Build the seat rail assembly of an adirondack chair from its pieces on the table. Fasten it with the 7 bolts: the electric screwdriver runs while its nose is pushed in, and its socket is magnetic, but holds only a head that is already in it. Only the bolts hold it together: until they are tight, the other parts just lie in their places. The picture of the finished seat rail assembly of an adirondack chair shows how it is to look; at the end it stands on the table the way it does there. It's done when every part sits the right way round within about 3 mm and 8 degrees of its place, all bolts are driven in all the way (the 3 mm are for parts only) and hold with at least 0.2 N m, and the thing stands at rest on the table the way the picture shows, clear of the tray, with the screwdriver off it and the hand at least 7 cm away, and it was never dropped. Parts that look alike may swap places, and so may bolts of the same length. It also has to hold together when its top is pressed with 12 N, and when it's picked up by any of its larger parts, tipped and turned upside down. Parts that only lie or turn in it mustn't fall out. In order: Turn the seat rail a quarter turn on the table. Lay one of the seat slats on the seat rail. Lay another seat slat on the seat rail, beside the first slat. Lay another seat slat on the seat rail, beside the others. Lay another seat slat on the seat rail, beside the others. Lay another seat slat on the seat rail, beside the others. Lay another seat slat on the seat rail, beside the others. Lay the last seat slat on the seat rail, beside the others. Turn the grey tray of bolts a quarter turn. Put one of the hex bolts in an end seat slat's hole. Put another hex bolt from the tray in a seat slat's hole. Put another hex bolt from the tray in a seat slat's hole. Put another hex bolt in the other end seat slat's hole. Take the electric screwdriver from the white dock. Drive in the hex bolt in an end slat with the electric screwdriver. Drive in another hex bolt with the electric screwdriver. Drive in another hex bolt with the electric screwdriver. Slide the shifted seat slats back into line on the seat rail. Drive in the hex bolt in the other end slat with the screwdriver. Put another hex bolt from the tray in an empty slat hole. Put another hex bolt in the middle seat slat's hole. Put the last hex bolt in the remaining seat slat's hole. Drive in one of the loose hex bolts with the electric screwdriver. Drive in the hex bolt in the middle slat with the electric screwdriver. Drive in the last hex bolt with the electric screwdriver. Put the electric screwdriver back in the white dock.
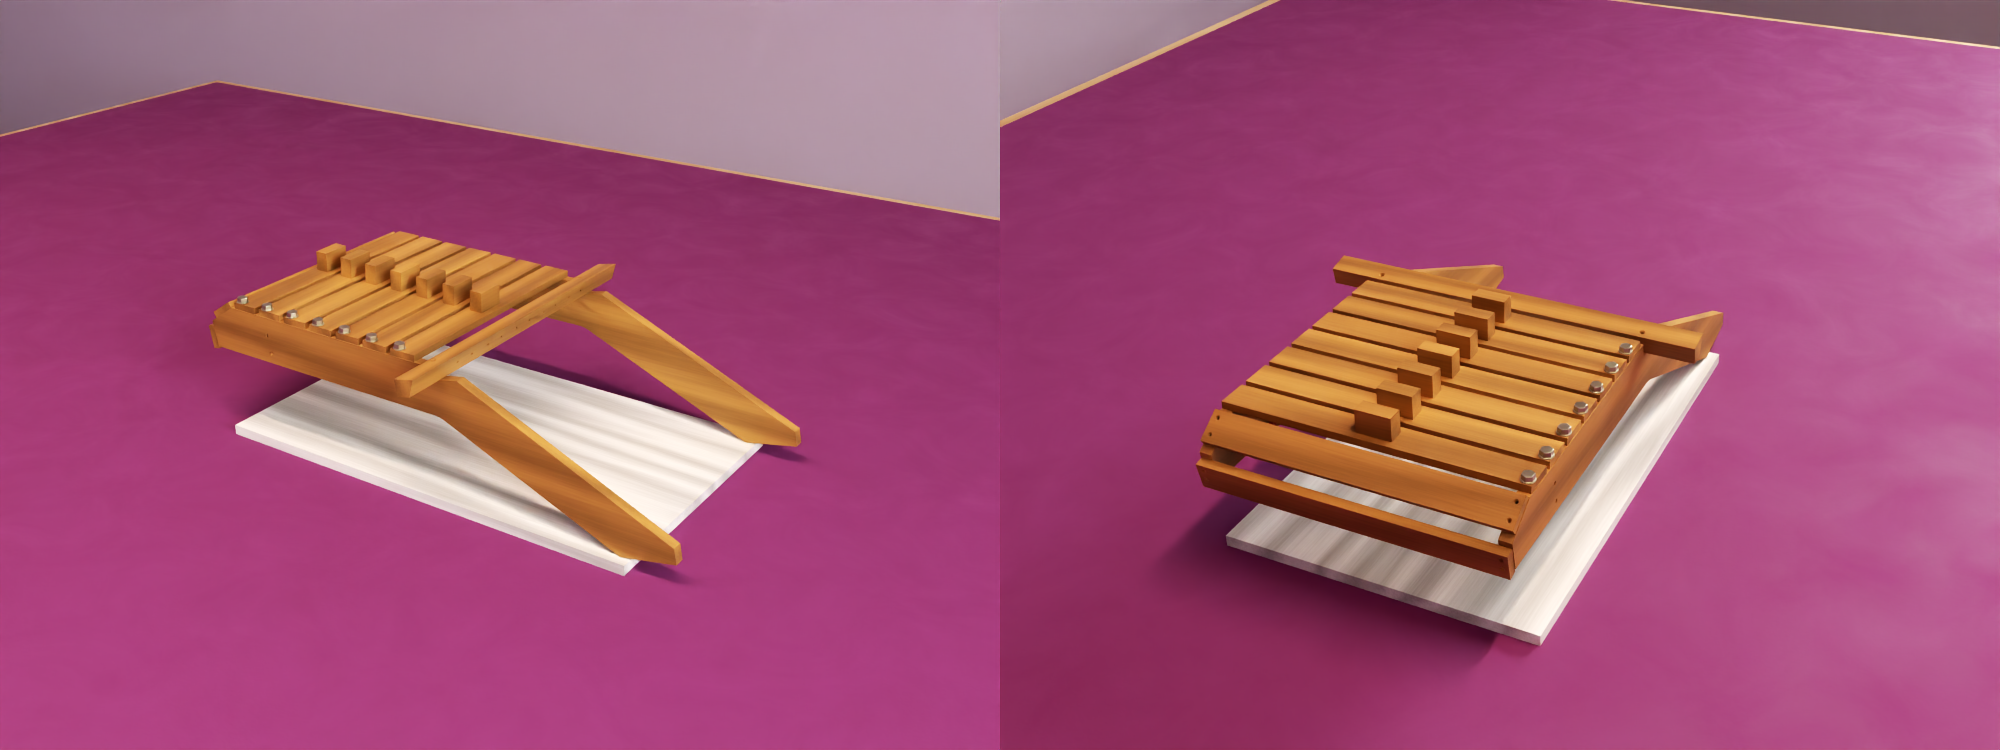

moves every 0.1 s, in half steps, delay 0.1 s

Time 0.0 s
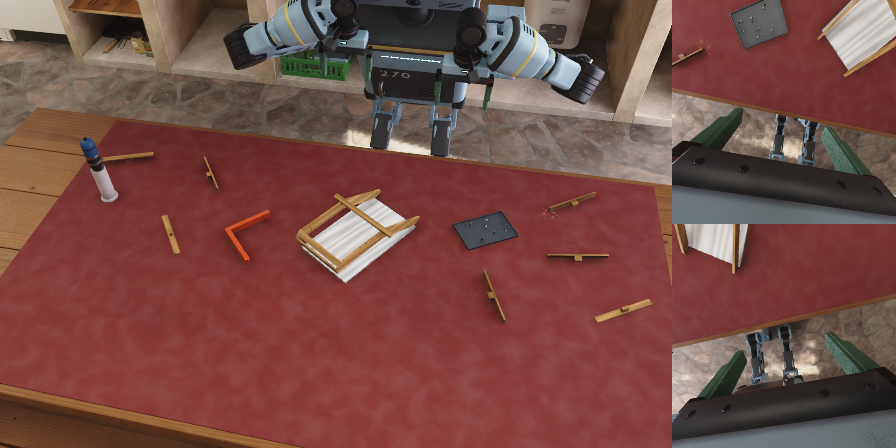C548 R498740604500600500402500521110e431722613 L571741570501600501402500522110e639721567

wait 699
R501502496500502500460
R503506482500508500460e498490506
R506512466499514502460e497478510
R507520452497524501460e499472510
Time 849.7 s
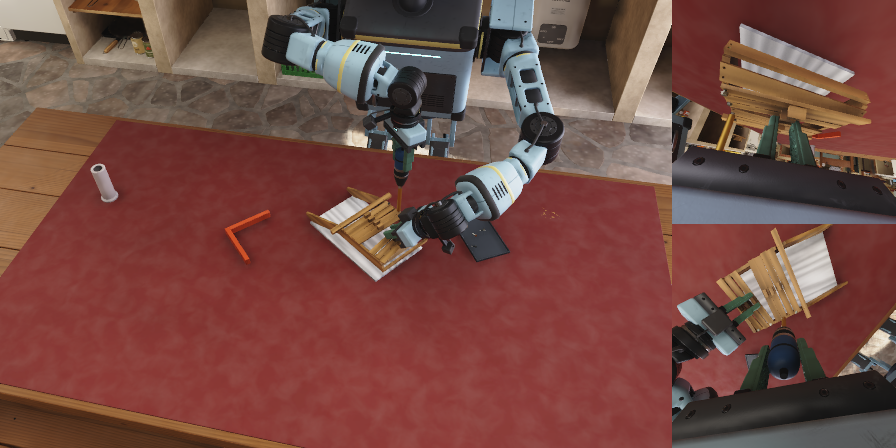C548 R531749525500600500454500589036e464686562 L524788504447571547434500425016e611734528

hold
R497510501
R499508502
R499508502
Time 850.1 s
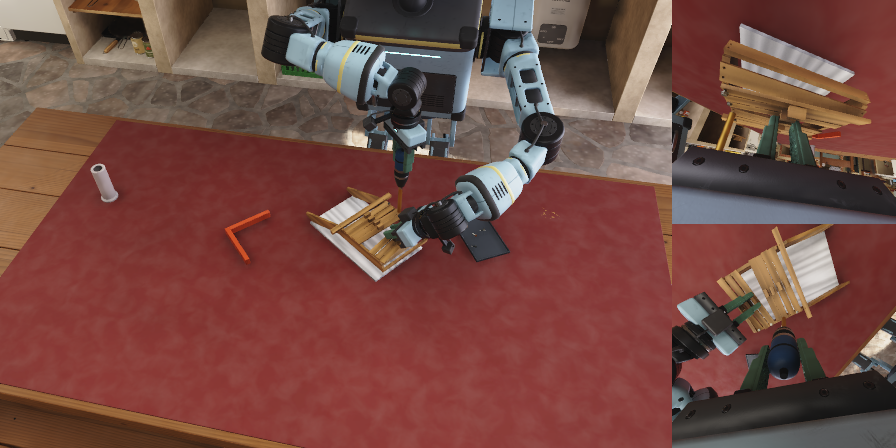C548 R531750525500600499454501589036e464686562 L524788504447571547434500425016e611734528

R499508502
R499510502
R499512502
hold
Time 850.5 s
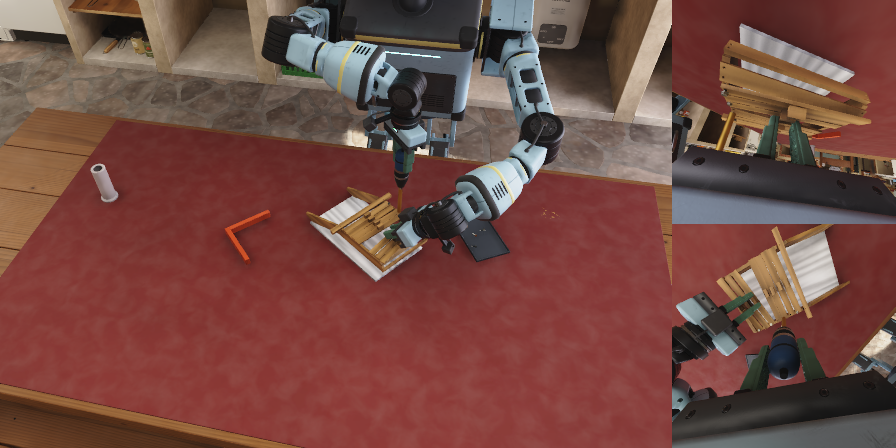C548 R531750525500600499454501589036e464687562 L524788504447571547434500425016e611734528

R499510502
R499510502
hold
hold
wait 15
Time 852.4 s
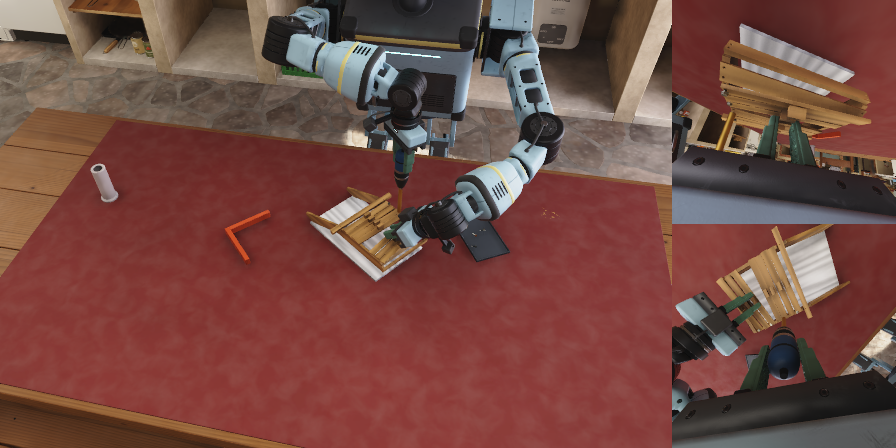C548 R532751525500600499454501589036e464687562 L524788504447571547434500425016e611734528

hold
hold
hold
hold
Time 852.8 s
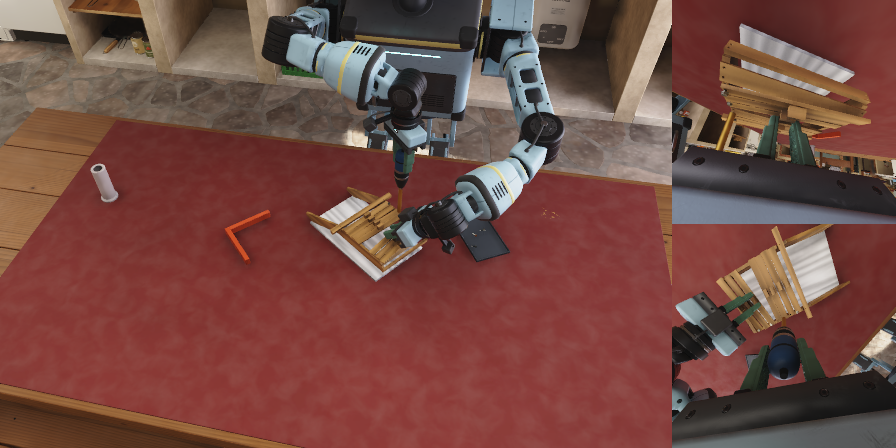C548 R532751525500600499454501589036e464687562 L524788504447571547434500425016e611734528

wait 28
R499512502
R499514502
R499518502
R499520504
hold
R497522501
R497526501
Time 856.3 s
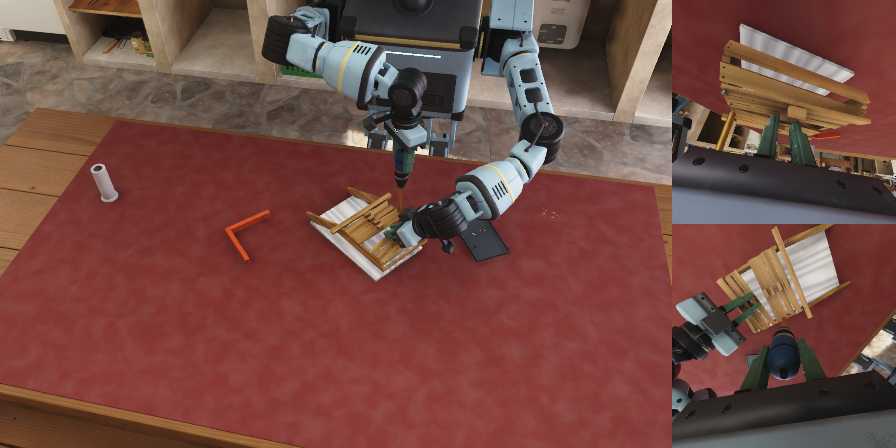C548 R532751525500600499454501589036e464687562 L524788504447571547434500425016e611734528

R497526503
hold
hold
hold
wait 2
